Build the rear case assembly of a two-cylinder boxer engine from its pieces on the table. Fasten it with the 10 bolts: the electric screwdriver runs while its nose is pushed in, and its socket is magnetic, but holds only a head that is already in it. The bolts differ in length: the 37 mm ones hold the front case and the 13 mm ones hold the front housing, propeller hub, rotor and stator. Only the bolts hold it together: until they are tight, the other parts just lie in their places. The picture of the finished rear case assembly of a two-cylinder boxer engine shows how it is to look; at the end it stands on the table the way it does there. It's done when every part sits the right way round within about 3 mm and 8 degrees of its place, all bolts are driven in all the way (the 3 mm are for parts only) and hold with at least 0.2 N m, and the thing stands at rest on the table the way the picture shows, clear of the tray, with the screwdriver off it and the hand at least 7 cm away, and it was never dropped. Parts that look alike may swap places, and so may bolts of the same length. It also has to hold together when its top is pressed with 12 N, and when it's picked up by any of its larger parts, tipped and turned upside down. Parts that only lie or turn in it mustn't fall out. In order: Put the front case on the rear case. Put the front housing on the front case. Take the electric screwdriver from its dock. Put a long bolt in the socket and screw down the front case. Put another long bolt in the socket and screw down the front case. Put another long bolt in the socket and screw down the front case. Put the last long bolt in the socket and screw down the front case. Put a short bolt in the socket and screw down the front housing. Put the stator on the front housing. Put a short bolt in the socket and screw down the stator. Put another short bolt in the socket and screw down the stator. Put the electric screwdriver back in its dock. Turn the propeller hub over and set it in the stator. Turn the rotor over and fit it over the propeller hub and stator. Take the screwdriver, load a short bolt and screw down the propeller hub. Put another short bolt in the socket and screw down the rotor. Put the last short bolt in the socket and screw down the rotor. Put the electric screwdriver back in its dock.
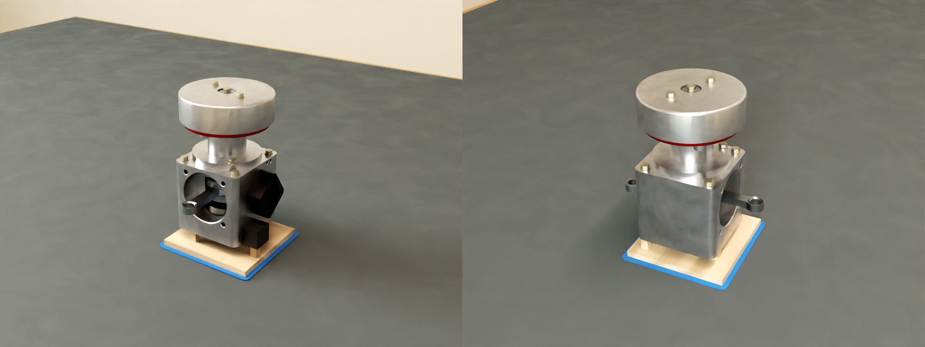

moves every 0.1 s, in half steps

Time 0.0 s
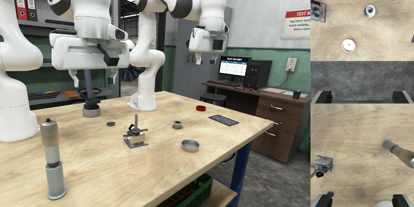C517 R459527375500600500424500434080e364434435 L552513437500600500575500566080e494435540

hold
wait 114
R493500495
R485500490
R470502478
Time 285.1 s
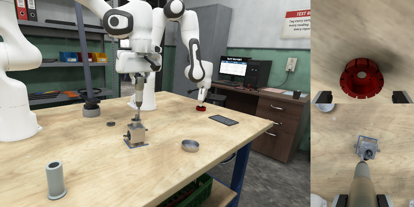C517 R485535432500600500424500434037e375437432 L585589554500600500537500593080e526443551

hold
hold
hold
hold
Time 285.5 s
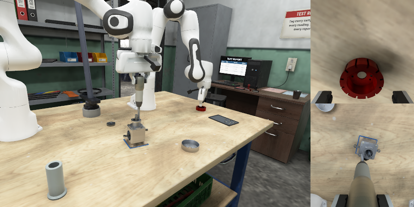C517 R485535432500600500424500434037e375437432 L585589554500600500537500593080e526443551

hold
hold
hold
hold
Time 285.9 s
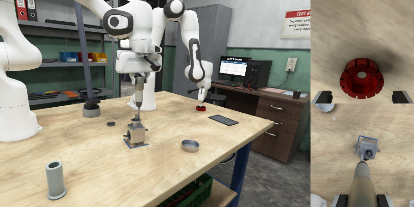C517 R485535432500600500424500434037e375437432 L585589554500600500537500593080e526443551

hold
hold
L500502500
L500506500
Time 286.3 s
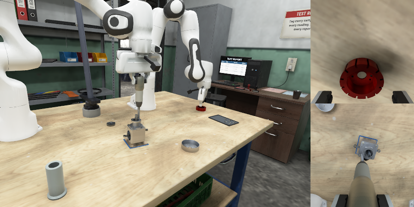C517 R485535432500600500424500434037e375437432 L585589554500600500537500593080e526443551

R499508498 L500512500
L500520500
L500526500
L500526500
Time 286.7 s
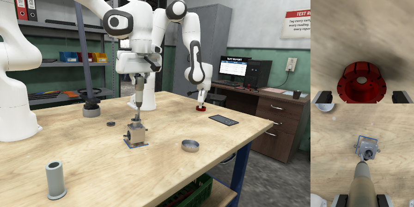C517 R485535432500600500424500434037e375437432 L585593554500600500537500593080e530445551

R499508498 L500524500
L500520500
L500516500
R498508501 L500512500
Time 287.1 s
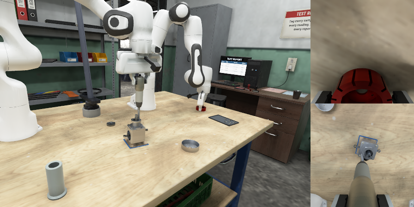C517 R486535432500600501424500434037e376437432 L585597554500600500537500593080e535448552

L500508500
hold
hold
L500500500500502500460
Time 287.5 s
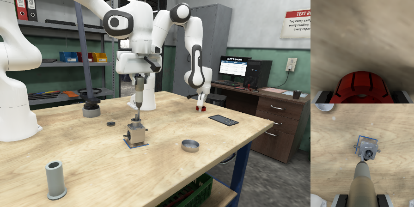C517 R485536432500600500425500434037e376437432 L585598554500600500537500593080e536449552

R499508498 L500500500500502500460
L500500500500500500460
L500500500500500500460
L501500502500500500490
L501500502500500500490
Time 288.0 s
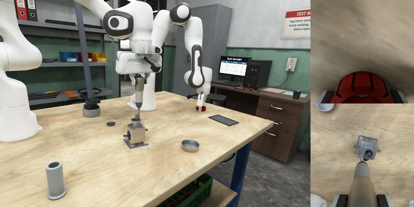C517 R486536432500600501425500434037e376437431 L585598554500600500538500593069e536449552

L500500500500500500490
hold
hold
hold
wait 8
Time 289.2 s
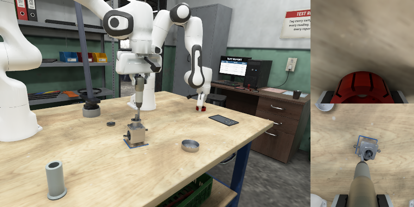C517 R486536432500600501424500434037e376437431 L585598554500600500538500593069e536449552

hold
hold
hold
hold
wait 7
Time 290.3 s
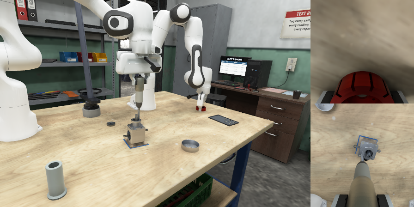C517 R486536432500600501424500434037e376437431 L585598554500600500538500593069e536449552

hold
hold
hold
hold
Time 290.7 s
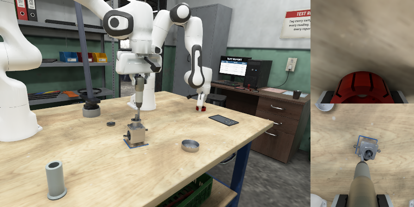C517 R486536432500600501424500434037e376437431 L585598554500600500538500593069e536449552

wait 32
L500498500
R500502500 L500494500
R500494500 L502488499
R498480501 L501476493499504498500
R498468501 L500466484500510500500
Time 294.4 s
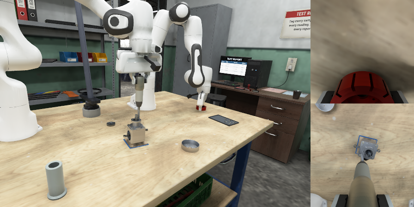C517 R485534432500600500424500435037e375437432 L585596553500600500539500592069e534448552

R500448500 L499458469502522499500
R499440498 L499458453500534500500
R493436495 L495460437500544500500
R479438491 L492462427500552500500
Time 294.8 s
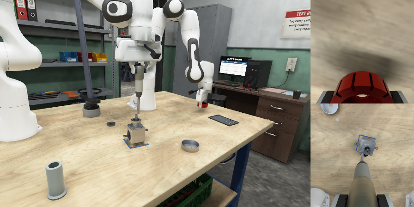C517 R485523432500600500424500434037e370436436 L584588544500600500559500581069e525443549

R462444484 L485466419500556500500
R446454480 L481468419500556500500
R427468471 L476470419500556500500
R413480466 L476470422500556500500
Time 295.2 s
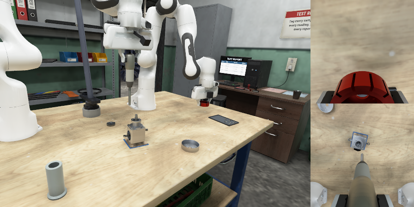C517 R474513427500600501425501434037e358435446 L581582527500600500587499550069e517439546

R407490460 L471472422500556500500
R408498457 L468474422500556500500
R409506459 L466478421498556501500
R411510462 L464478422498556501500
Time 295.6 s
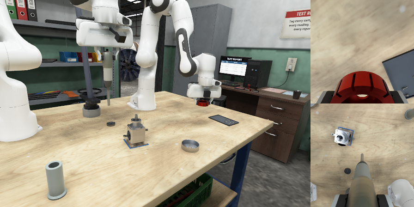C517 R454513419501600501425501434037e342437456 L574577510500600500600500510069e510437543

R408512461 L460476424500558500500
R405512461 L461472425499556498500
R405512461 L458474427500556500500
R407512464 L456476428500556500500
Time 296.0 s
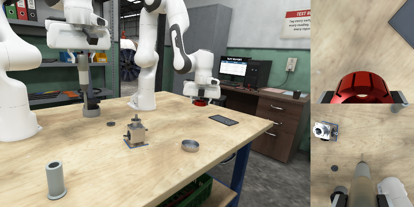C517 R435516411501600501425501434037e328443463 L566572495501600500595499467069e503436541

R417512466 L454478429500556500500
R433510469 L454478429498556501500
R453506476 L454480429500558500500
R468502483 L453480430500556500500
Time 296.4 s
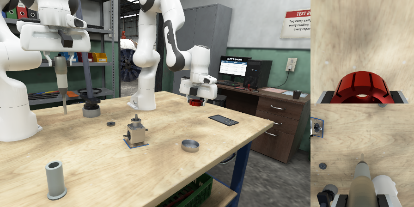C517 R421518405501600501425501434037e320449469 L557568481501600500576500435069e498435539

R484500491 L447482433500556500500
L447482433498556501500
L444482435500556500500
R500498500 L444482435500556500500
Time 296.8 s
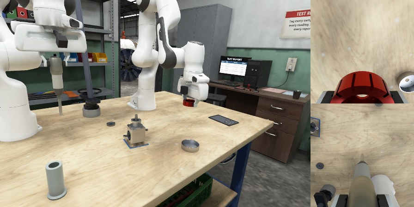C517 R418519404500600500424500435037e319449470 L544564465501600500538500407069e496435537

L440482437500556500500
L441484439500556500500
L440484440500558500500
L439488442501556502500
